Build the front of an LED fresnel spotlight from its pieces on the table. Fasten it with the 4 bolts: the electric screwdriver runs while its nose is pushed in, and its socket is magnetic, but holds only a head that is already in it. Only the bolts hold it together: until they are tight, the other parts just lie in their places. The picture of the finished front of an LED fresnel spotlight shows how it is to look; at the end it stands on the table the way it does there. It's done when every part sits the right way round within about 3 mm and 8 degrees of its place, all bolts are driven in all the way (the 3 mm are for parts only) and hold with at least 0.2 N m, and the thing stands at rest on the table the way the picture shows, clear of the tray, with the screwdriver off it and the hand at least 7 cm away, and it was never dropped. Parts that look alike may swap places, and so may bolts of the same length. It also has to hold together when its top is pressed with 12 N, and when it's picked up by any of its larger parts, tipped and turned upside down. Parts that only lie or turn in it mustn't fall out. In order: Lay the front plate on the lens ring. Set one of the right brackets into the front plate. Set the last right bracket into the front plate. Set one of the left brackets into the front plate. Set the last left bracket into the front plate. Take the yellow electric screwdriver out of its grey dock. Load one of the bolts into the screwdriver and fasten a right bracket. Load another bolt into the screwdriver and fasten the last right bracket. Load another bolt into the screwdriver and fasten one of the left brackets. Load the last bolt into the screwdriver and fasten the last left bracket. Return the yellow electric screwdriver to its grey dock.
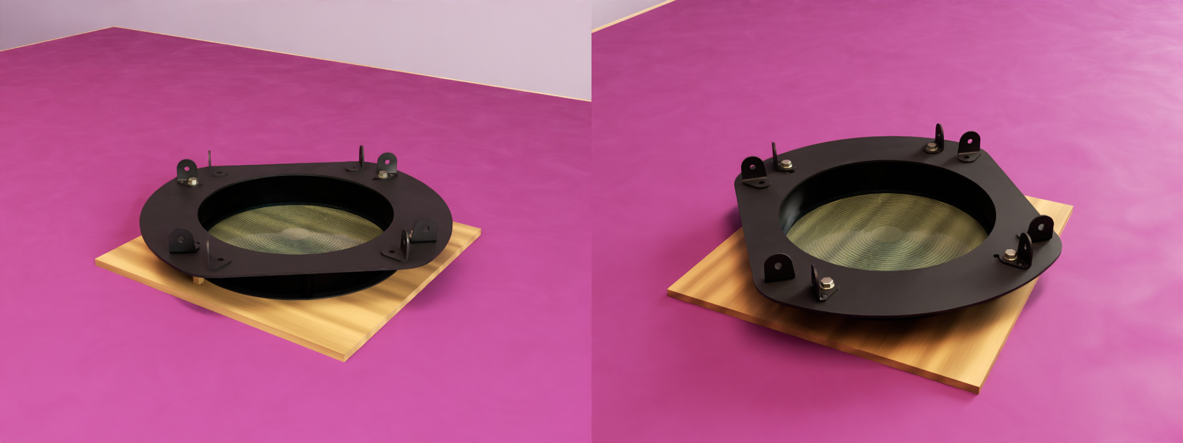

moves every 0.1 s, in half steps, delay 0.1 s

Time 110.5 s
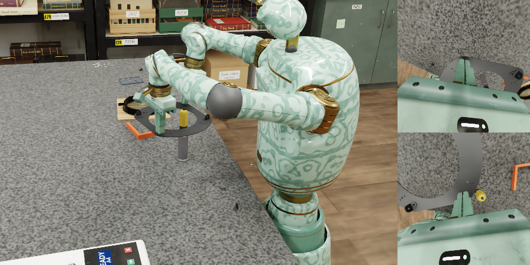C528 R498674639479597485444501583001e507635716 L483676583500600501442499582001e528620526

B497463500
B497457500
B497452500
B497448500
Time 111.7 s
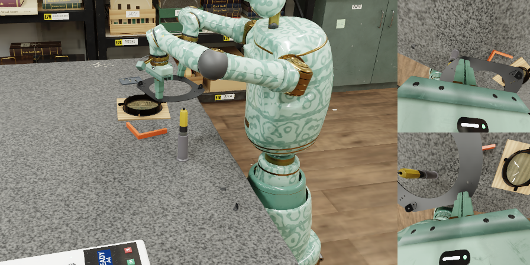C528 R492674704479597485444501583001e501635780 L477676649500600501442499582001e522620590

B497450500
B497455500
B497459500
B497466500
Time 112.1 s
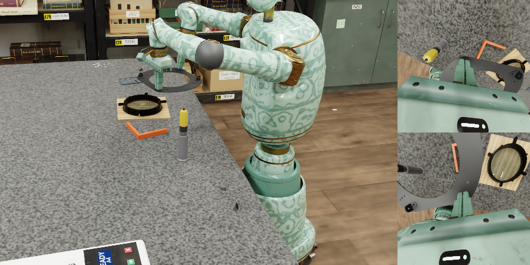C528 R490674725479597484444501583001e499635801 L475676670500600501442500582001e520620611

B498472500
B499480500
B499487500
B500493499
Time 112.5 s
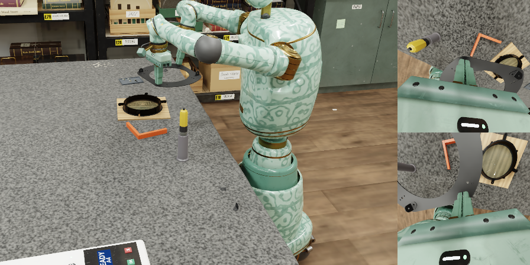C528 R489674736479597484444501583001e498635814 L474676681500600501442500582001e519620624

B502494492
B506487478
B510477462
B513468448
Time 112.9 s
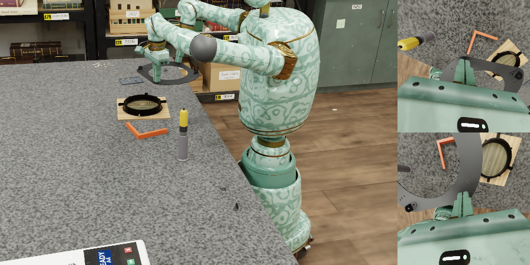C528 R488674743478597486447500585001e499635820 L470676688500600501446499584001e514620629

B516461437
B517457432
B517456429
B516458433
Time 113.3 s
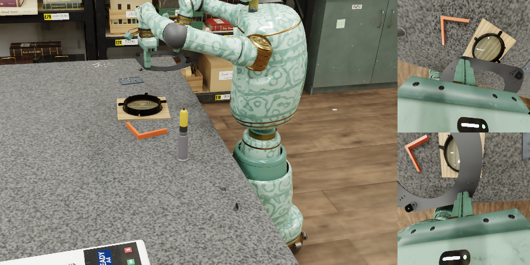C528 R485674779476597490464501593001e510635850 L457676729500600501462499593001e491620660

B515462440
B513469451
B509479466
B505490484
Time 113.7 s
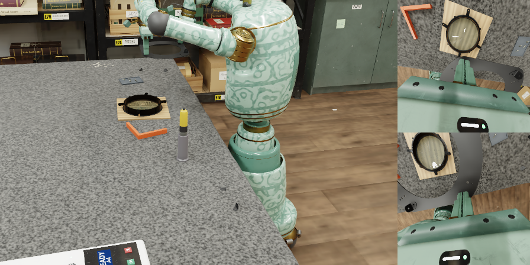C528 R488674811475597493480501598001e525635878 L453676766500600500478500597001e474620694

hold
hold
hold
hold
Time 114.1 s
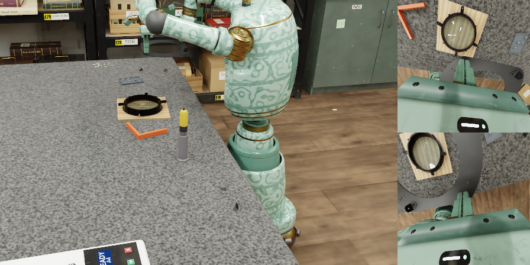C528 R489674813475597494481501598001e528635882 L453676769500600501479499598001e472620700

hold
hold
hold
hold
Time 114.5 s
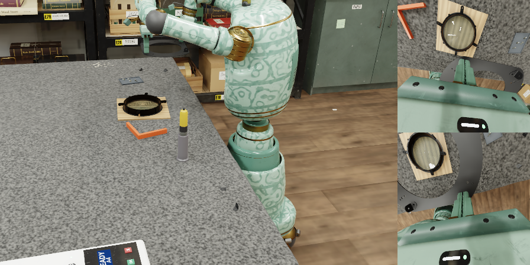C528 R489674813475597494481501598001e528635882 L453676769500600501479499598001e472620700

hold
hold
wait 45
R501504490500506500500 L494504496500506500500
R501512476500514500500 L482514493500514500500
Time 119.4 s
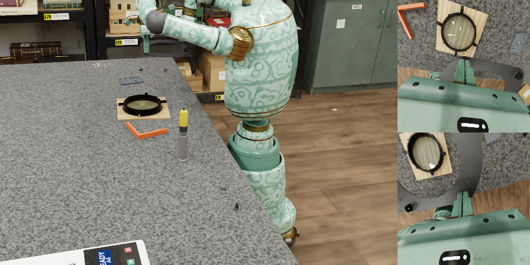C528 R489674813475597494482501598001e528635882 L453676769500600501479499598001e472620700

R498522456500522500500 L465524488500522500500
R495528440500528502500 L455532484500528500500
R493532432500532502500 L451534484500532502500
R491532432500534502500 L453534484500534502500
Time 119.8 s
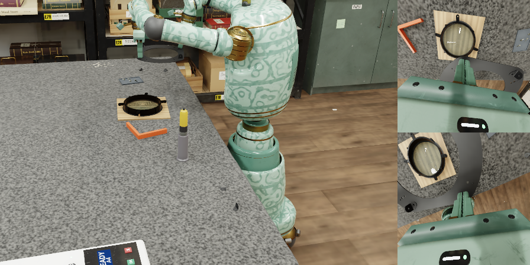C528 R488681802474597500503501600001e517633871 L443683766500600501500499600001e470628699

R488530430500534500500e444496425 L453534486500534500500
R486530431500534500500 L455534488498534500500
R484532429500534502500 L457532490498534502500
R484534427500534502500 L460532492500534502500
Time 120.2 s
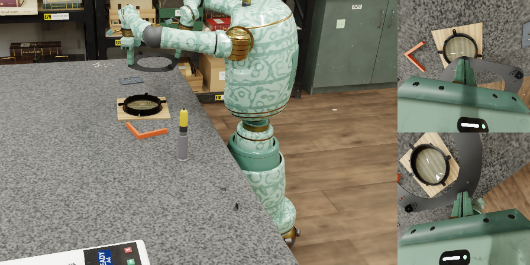C528 R485687789475597506525500597001e509632859 L434689764501600500522499597001e469634700

R482534427498534502500 L464532492500534502500
R480536427498534502500e470512413 L466534494500534502500
R478538431500532502500 L470538496500532502500
R477542433500532502500 L472542495500532500500
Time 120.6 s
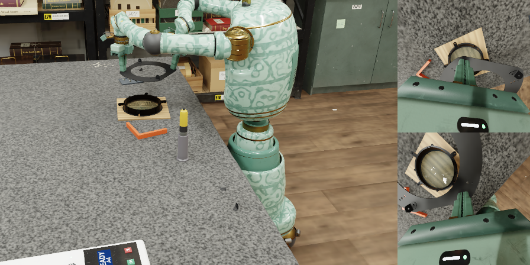C528 R482695774477597512548501588001e501632840 L426697762500600501546499589001e469642703

R479544443500526502500 L476544495498526500500
R486542461500518502500 L484544497498520500500
R491542474498514502500 L490542499500514502500
R493542482500510502500e499538476 L492540498500510502500
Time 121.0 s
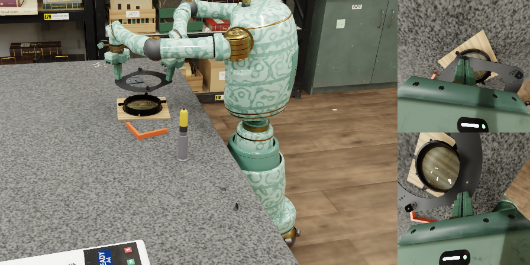C528 R478705763479596516562501578001e498637825 L421707761501600500561499579001e469649707

R497542488500506500500 L496542498
R500542492 L498544500498504500500
R502544498 L500544500
R504544500 L502542500
